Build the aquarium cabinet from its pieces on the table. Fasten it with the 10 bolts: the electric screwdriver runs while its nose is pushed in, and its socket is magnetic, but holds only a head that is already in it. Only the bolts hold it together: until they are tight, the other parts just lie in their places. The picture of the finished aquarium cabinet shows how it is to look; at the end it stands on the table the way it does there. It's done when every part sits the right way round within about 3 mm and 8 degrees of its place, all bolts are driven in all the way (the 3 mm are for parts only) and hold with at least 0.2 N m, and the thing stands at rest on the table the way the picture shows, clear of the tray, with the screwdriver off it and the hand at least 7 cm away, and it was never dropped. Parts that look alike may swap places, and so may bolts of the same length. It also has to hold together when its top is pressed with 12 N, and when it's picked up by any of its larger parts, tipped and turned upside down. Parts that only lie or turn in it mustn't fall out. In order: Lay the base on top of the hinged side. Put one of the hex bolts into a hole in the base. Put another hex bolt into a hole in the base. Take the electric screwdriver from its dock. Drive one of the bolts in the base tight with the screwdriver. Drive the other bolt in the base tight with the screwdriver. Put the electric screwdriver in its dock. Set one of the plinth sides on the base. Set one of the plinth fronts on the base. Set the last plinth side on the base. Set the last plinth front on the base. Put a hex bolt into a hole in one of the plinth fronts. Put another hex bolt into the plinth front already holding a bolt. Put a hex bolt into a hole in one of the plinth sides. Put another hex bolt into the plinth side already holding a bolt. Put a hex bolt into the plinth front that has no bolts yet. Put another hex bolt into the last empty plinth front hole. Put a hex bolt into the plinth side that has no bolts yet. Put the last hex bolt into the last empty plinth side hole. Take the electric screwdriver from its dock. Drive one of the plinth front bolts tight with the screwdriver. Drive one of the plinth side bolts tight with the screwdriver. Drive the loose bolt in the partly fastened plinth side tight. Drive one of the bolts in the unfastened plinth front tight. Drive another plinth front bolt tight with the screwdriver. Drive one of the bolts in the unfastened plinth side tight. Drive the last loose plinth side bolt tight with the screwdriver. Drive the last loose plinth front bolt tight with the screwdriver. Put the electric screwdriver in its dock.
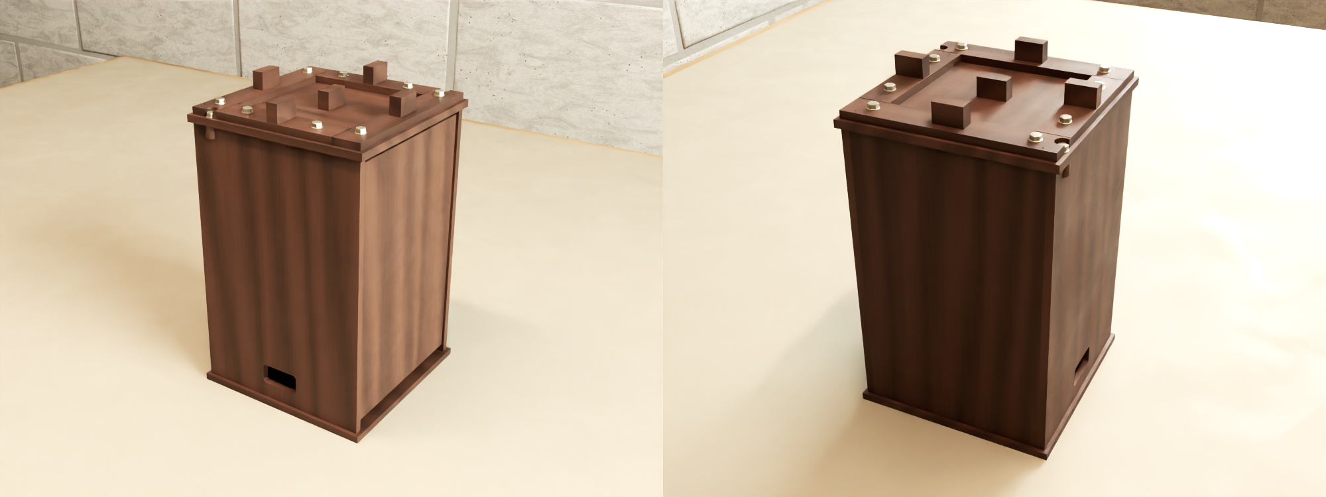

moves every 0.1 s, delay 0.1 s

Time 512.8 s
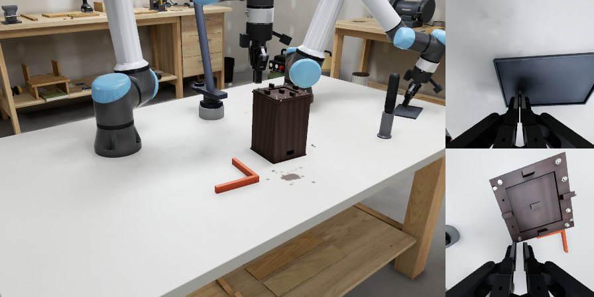C524 R524575544500600500519500402011 L689630646478596518437500422002

R528494503500498500500 L494482496498503502500
R537493504500497500505 L488476490495508503500
R543491505500497500500 L481473481492513505500
R547490506501497499496 L473474474489516507500
R548490505501497499500 L467475470487519508500
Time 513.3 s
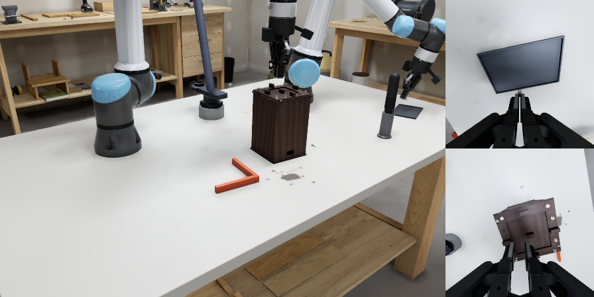C524 R542571546499600500523500403016 L682618640475596513427490433002

R548489506500497499500 L464476469485521509500
R548488507500497500500 L463477469484521509500
R543490507 L464476467484520509500
R534496505501498499500 L466475466484520508500
R523500503 L466475465484520508500
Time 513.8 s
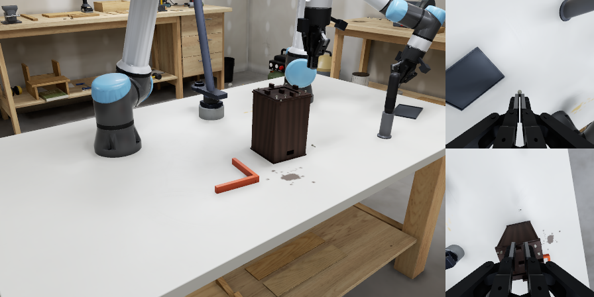C524 R567565549499600500528500404013 L663605623464593498411465471002

R512503501 L464476465484520508500
R505503500 L462477465483520508500
L464479468483519508500
L463479467482518508500
R500500500 L464478467482517507500
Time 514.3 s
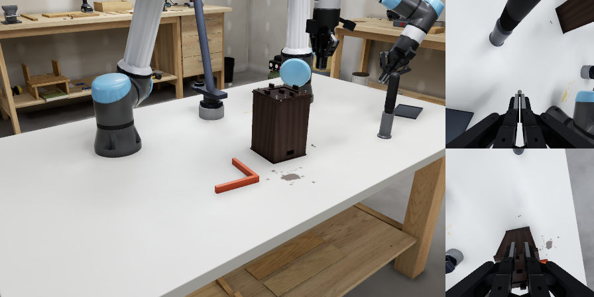C524 R572566550500600500529500404013 L643593606450586488414452516002

L462477466482518507500
L461479466482517507500
L461482465481516507500
L463484464481516507500
L463485464481515507500
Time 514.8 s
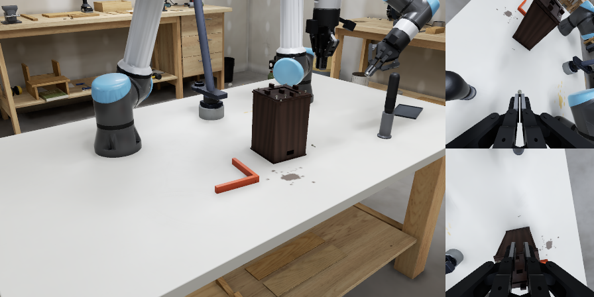C524 R572566550500600500529500404013 L622582588435574480432455557002

L462487464480514507500
L462489463479514507500
L461491463480513506500
L461493463480512506500
L460496464479511506500
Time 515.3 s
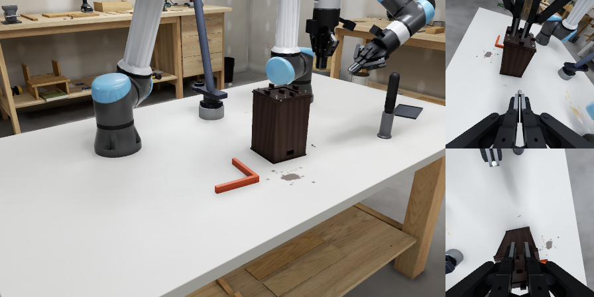C524 R572566550500600500529500404013 L601576568422558477455474586002

L460499466480509506500
L463503469483507505500
L468507475487505504500
L474508483492503503500
L481506490496501501500
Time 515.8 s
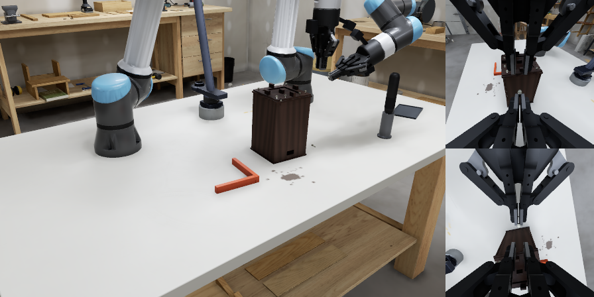C524 R572566550500600500529500404013 L582577553414543474470498596002

L488504495498500500500
L494503498
hold
L500500500
hold
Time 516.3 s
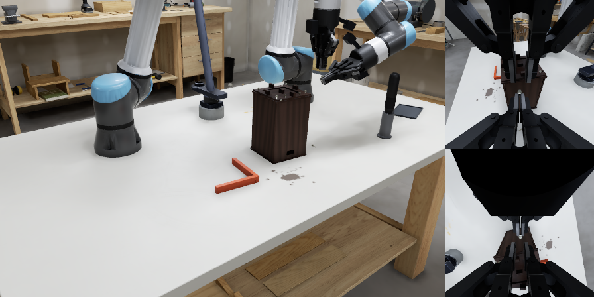C524 R572566549500600500529500404013 L577578551413542474471500596002

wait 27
R500501499
R500505499
R499509499
R499511499
R500511499
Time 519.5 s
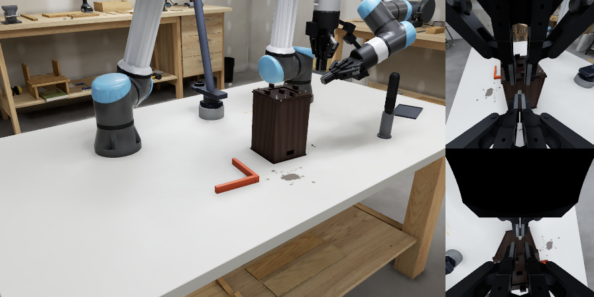C524 R572568549500600500529500404013 L577578551413542474471500596002

R501509500
R501506500
R501503500
R500502500
R500501500
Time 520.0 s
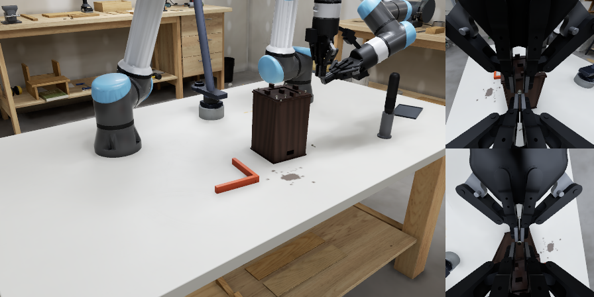C524 R572573549500600500529500404013 L577578551413542474471500596002

R500500500500500500494
hold
hold
hold
hold
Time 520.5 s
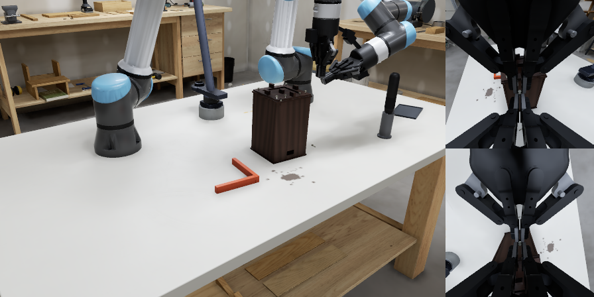C524 R572573549500600500529500404006 L577578551413542474471500596002

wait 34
L500500500500500500514
L500500500500500500504
hold
hold
hold
